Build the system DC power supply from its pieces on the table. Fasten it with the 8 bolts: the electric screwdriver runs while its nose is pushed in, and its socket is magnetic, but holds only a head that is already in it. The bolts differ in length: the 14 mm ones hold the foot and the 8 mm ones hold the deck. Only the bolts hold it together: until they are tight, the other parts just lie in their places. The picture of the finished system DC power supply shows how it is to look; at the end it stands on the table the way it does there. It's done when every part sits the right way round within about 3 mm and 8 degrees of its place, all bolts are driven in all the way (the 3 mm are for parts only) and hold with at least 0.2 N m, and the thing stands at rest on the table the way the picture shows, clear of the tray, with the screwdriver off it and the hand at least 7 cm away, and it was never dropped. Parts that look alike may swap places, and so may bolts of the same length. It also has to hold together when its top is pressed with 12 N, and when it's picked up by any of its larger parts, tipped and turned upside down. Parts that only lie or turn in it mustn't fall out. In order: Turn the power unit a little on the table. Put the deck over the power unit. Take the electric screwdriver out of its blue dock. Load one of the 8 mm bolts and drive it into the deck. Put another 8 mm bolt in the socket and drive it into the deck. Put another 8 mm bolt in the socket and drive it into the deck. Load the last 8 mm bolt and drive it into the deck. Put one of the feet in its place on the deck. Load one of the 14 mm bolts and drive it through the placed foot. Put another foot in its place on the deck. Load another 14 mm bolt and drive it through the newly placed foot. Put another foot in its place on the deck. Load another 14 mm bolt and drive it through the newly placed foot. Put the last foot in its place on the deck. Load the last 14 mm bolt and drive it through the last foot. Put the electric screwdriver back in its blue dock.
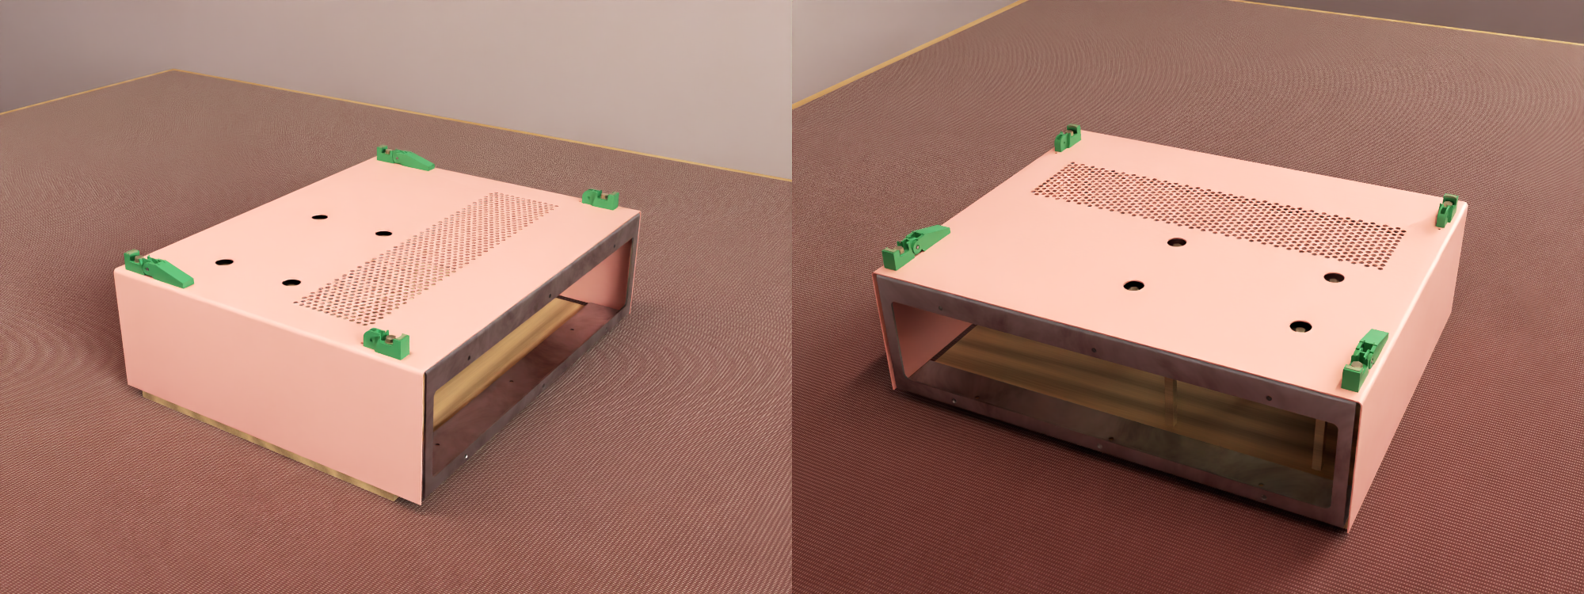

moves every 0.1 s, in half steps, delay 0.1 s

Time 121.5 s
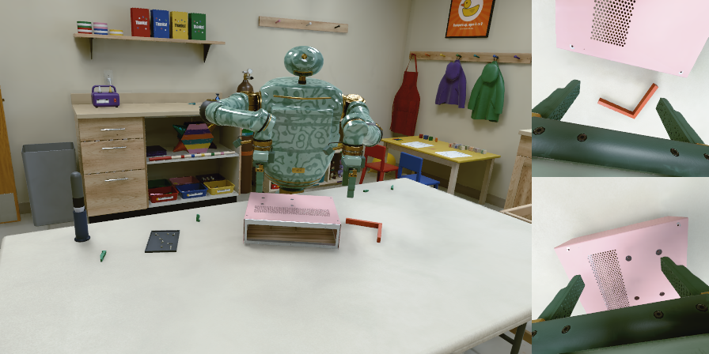C517 R498603568499600498504502600110e449549622 L572603563502600502503498600110e602565627

R500444503e517438513 L498440504e476426518
R500442500e518436514 L502442499e471422518
R500446500e517442513 L502448499e467424519
R498456501e517452513 L500456503e467434519
R498472501500500500500e514466509 L500472503498500501500e470452517
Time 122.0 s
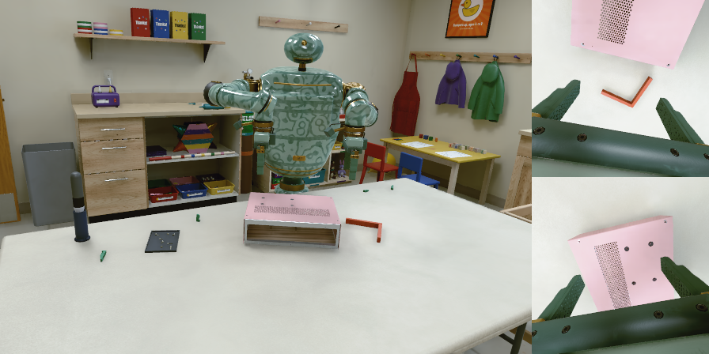C517 R497589568498600498504502600110e453533625 L572589563502600502503498600110e596546631

hold
L500500500500500500500e489496505
hold
R499496498500500500500
hold
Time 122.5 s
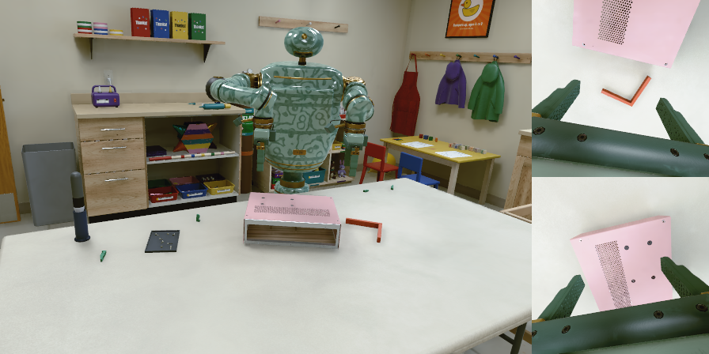C517 R497588568498600499503501600110e454532625 L572588563502600502503498600110e593544632

R501496502
L501498502
hold
hold
hold
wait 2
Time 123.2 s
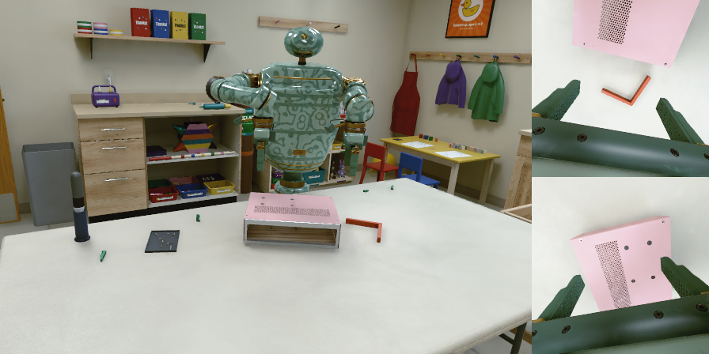C517 R497587568498600499503501600110e454531625 L572588563502600502503498600110e593544632

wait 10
R500496500 L500498503
R500490500 L501494504500498500500
R500484503500496500500 L497492512500494500500
R494478509500490500500 L487490527500490500500
R486478515500478500500 L476492542500484500497
R479482522500464500500 L467492556500476500507e527550513
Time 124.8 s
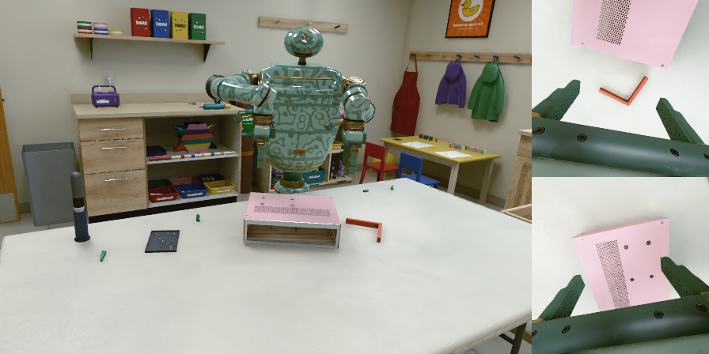C517 R497584569498600499498501600110e452529626 L570586567502600502498498600110e596551633

R474488532500450500496 L459494569500470500490e544530510
R471494538500438500500 L458496578502468499491e562502504
R469498542500432500487 L458500585503468500478e566480499
R469502545500432500500 L458502585504468502500e553470498
R469500545502432499479 L458502585506468501486
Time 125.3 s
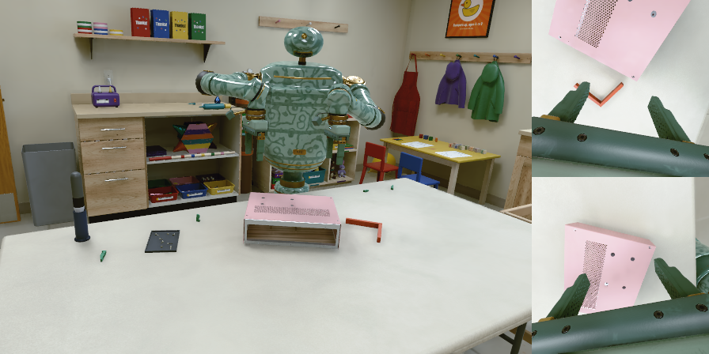C517 R489582578499600498448502586093e440526632 L560585586502600500471501596083e611552634

R464502546502432499500 L458500582503466500500
R463502544500432500480 L458500582503466500490
R465502543500432500500 L456500582503466500500
R465502543500432500480 L456498582503466500497e494484495
R464500546500432500500 L453498581501468502500
